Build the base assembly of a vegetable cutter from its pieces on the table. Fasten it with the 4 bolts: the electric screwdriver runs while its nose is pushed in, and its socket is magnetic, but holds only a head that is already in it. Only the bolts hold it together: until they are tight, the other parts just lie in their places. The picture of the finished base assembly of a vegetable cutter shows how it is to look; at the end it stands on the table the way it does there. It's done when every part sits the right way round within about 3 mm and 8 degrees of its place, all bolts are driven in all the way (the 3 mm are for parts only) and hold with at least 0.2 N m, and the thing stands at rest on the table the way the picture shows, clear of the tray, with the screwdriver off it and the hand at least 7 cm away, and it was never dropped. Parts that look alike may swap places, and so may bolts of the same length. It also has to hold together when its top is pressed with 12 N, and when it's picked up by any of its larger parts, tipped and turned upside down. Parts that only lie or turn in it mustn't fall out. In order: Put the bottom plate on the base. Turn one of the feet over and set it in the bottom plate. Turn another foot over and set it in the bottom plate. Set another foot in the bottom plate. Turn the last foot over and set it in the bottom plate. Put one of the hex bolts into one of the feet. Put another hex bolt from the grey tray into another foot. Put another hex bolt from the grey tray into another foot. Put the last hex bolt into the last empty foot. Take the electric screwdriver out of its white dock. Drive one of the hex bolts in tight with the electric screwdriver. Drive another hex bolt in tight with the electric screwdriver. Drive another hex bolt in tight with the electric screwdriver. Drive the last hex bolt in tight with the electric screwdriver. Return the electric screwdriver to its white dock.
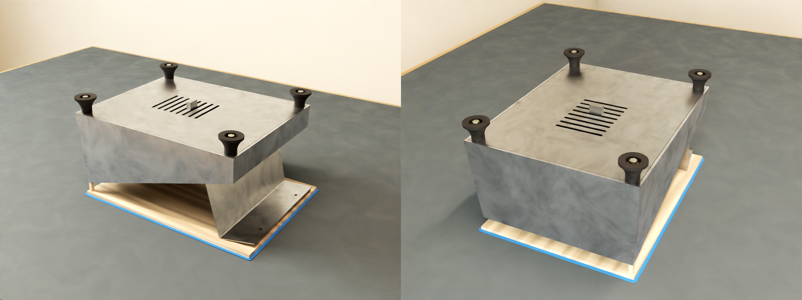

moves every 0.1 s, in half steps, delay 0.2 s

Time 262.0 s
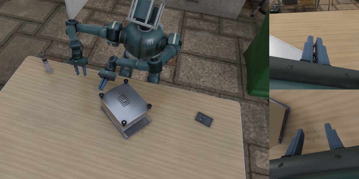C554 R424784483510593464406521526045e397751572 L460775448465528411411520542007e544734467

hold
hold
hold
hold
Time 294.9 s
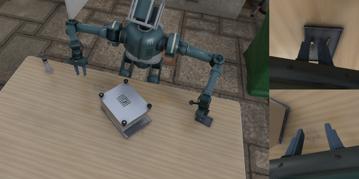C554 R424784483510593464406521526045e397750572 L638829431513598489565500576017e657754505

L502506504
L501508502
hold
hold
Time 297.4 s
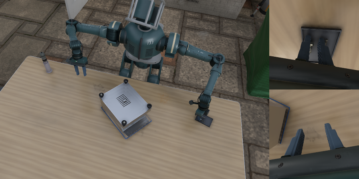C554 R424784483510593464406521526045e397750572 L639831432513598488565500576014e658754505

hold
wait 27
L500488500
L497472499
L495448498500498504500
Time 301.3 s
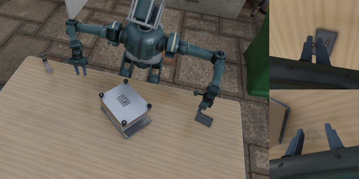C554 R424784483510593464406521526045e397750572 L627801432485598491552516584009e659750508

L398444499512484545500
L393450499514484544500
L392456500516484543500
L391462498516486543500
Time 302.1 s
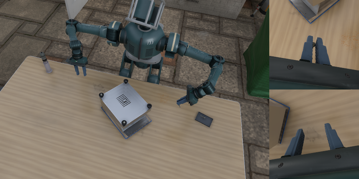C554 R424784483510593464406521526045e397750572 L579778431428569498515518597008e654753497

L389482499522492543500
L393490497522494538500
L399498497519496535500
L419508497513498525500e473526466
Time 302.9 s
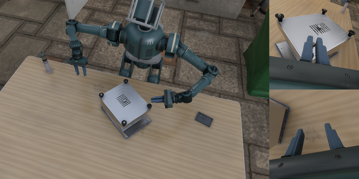C554 R424784483510593464406521526045e397751572 L541775431404529504503497600008e644763483

hold
hold
hold
hold
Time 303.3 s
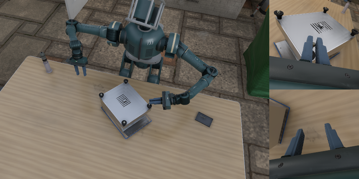C554 R424784483510593464406521526045e397751572 L540778431404529504503497600008e644764484

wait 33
L502502499
L502506499
L502508499
L502508499
L502508499
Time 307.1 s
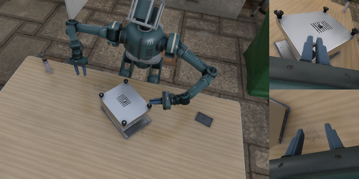C554 R424784483510593464406521526045e397751572 L540779431404529504503497600008e644764484

L500508500
L500508500
L500508500
L500508500
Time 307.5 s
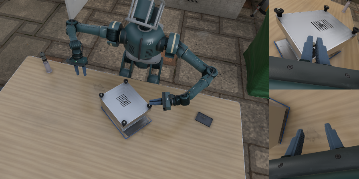C554 R424784483510593464406521526045e397751572 L541781431404529504503497600008e644765484

L500500500
hold
hold
hold
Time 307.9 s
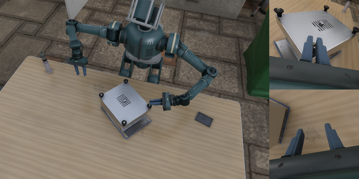C554 R424784483510593464406521526045e397751572 L541781431404529504503497600008e644765484

hold
hold
hold
hold
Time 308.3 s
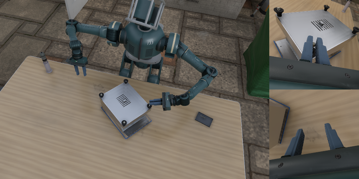C554 R424784483510593464406521526045e397751572 L541781431404529504503497600008e644765484

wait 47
L500498500
L497496499
L497498499
L500504500
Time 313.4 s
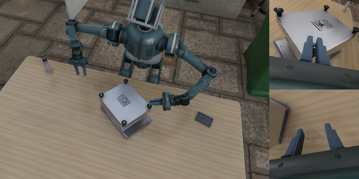C554 R424784483510593464406521526045e397751572 L540781430404529504503497600008e644765484

L500508500
L500508500
L500500500
hold
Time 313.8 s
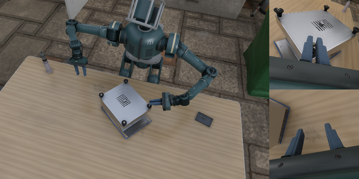C554 R424784483510593464406521526045e397751572 L540781430404529504503497600008e644765484

hold
hold
hold
hold
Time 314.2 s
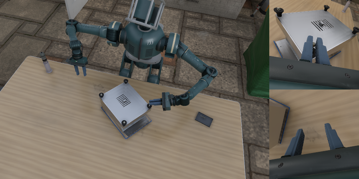C554 R424784483510593464406521526045e397751572 L540781430404529504503497600008e644765484

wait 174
L500498500499500498500
L502498499498500496500
L502500499498500496500
L500502500
L500504500499500498500
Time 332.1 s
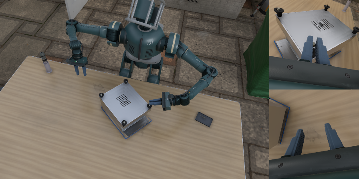C554 R424784483510593464406521526045e397751572 L541781430405531504503498600008e644764484

L500506500
L500508500
L500510500
L500510500
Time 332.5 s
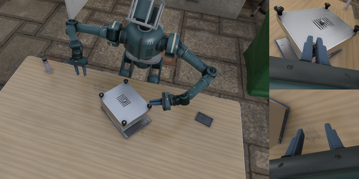C554 R424784483510593464406521526045e397751572 L541782430405532503503498600008e644764484

L500510500
L500510500
L500510500
L500510500
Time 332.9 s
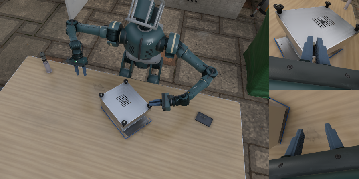C554 R424784483510593464406521526045e397751572 L541784430405532503503498600008e644765484

L500508500
L499506498
L499506498
L500506500
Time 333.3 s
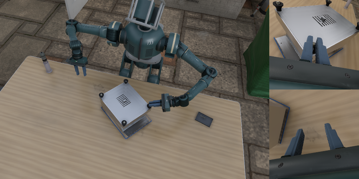C554 R424784483510593464406521526045e397751572 L541786430405532503503498600008e644766484

L500504500
L500504500
L500502500
hold
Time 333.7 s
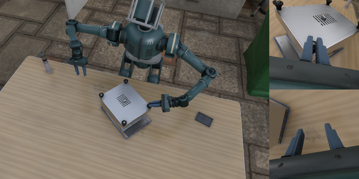C554 R424784483510593464406521526045e397751572 L540787430405532503503498600008e643766484

hold
Le499514503
hold
hold
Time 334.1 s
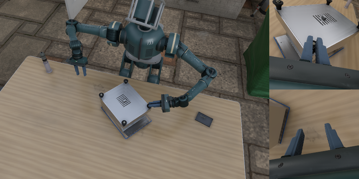C554 R424784483510593464406521526045e397751572 L540787430405532503503498600008e643767484

hold
hold
hold
hold
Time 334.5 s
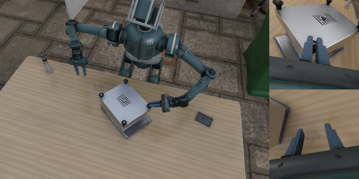C554 R424784483510593464406521526045e397751572 L540787430405532503503498600008e643768484

hold
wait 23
L500500500500500500514
hold
hold
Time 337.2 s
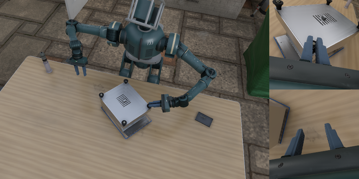C554 R424784483510593464406521526045e397751572 L540787430405532503503498600009e643768484

hold
hold
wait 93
L500492500
L501478502500500500497
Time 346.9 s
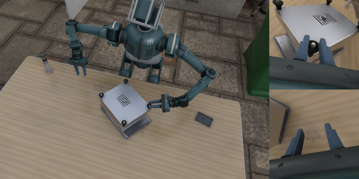C554 R424784483510593464406521526045e397751572 L540787430405532503503498600022e643768484

L512472502496502500507
L529476501490504498500
L548484500476510495500
L562492503459516489500
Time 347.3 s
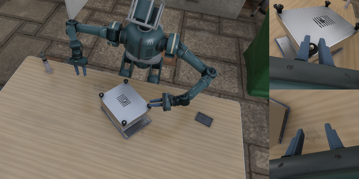C554 R424784483510593464406521526045e397751572 L543782431406533504504501600019e645766485

L569500504448524485500
L568500502444528484500
L566502498442530485500
L565504499441532483500
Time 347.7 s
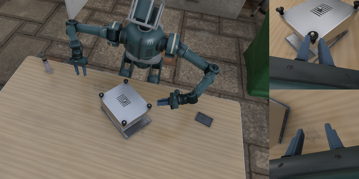C554 R424784483510593464406521526045e397751572 L555781431409542505518529594019e648763489

L564506502444534484500
L566508503444538484500
L566510503446540484500
L568510502448540485500
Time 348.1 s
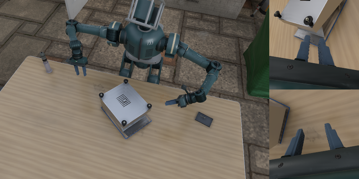C554 R424784483510593464406521526045e397751572 L569782431416554506543561567019e651760493

L567510500451542486500
L570514501450544484500
L567514500451546486500
L565514501455548486500
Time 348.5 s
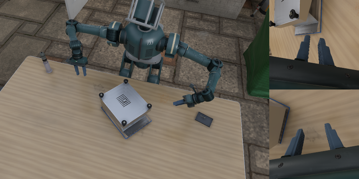C554 R424784483510593464406521526045e397751572 L584784431424565507565572524019e653758496

L565518501457550485500
L568520502457550485500
L570520501457552485500
L568520502460554486500
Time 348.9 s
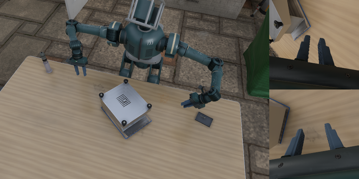C554 R424784483510593464406521526045e397751572 L600789432436576509571563470019e655757499

L565522501462556488500
L565522501464558487500
L564522502466558486500
L564524502468558485500
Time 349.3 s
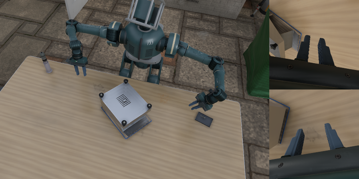C554 R424784483510593464406521526045e397751572 L612792432446584509559545433019e655756500

L562526503470560486500
L563528500473562487500
L560532499475562487500
L558534500476564488500
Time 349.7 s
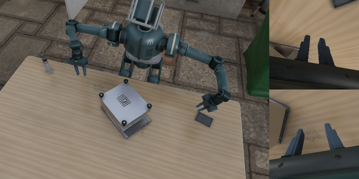C554 R424784483510593464406521526045e397751572 L628798432460591510521520404019e656756501

L556538500478564488500
L555542501481564486500
L550548501484564487500
L546556500486566488500
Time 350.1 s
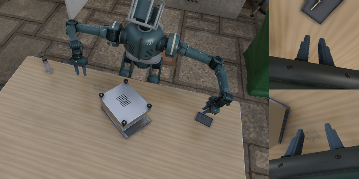C554 R424784483510593464406521526045e397751572 L638805432472595510482505402019e656756502

L537564500489556489500e499502498
L524568501492538492500
L513558499496520495500
L504544500499508498500
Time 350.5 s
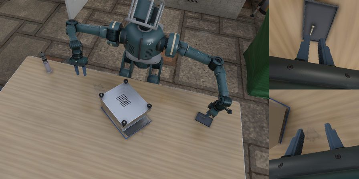C554 R424784483510593464406521526045e397751572 L648819432485598511441500419019e656757501

L502526499
hold
hold
hold
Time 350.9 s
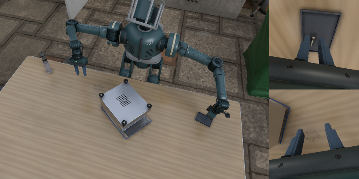C554 R424784483510593464406521526045e397751572 L648826432486598511438500422019e655759500

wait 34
L501502502
L504508500500498500500
L506514500
L504516500500498500500
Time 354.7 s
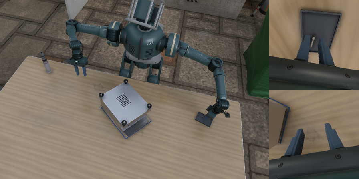C554 R424784483510593464406521526045e397751572 L649826432486598511438500421019e655759501

L501516502
L500514500
L499512498
L500508500
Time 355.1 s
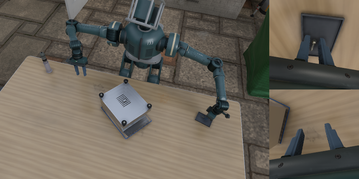C554 R424784483510593464406521526045e397751572 L649829433486598511439500421019e655760500

hold
hold
L500500500500500500481
hold
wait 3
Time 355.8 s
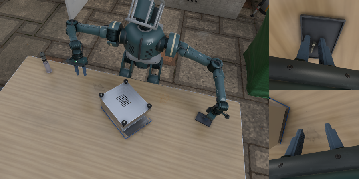C554 R424784483510593464406521526045e397751572 L649831433486598511439500421019e655760500

hold
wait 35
R500500500500500500514 L500498500
R493500505 L500486500
R485502511501502502500 L500468500
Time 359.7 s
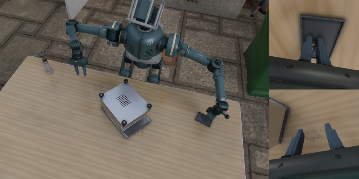C554 R424784483510593464406521526045e397751572 L649831433486598511439500421011e655760500

R468502516500510506500 L486442504501494502500
R452502520499520513500 L471422508505484502500
R438500523499530518500 L449418517513468505500
R428500524497536523500 L428424525518454508500
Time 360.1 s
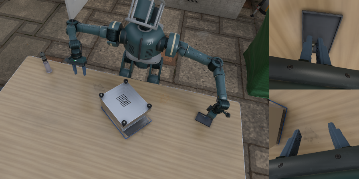C554 R419784485506593463406518531059e398753576 L647822433485598511442500419011e656757502

R422496521496538526500 L415436529525444507500
R420494522494540526500 L406444530529438507500
R422492521492540527500 L403452532534438508500
R420492522488540529500e508516520 L403456532535438507500
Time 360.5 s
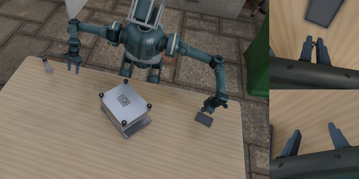C554 R405784490484591462414506551059e399755580 L634808438478596517468509406011e657755503

R421492524486540528500 L400458535536438504500
R425492527486538528500 L396460537538440504500e496498491
R425490529484538528500e513512525 L394462536542442502500
R428488530481536527500 L393468534543444499500
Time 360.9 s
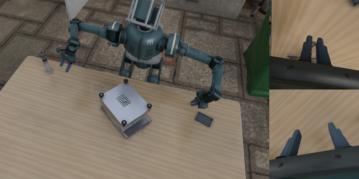C554 R386782495452581465436495576059e402758586 L611797446463589527516535408011e656756501

R430488534479534528500 L393470534545444499500
R432488539479534528500 L394470536546444496500
R438488543482528525500 L395472535548448495500
R442492548486518519500 L395472533552450494500
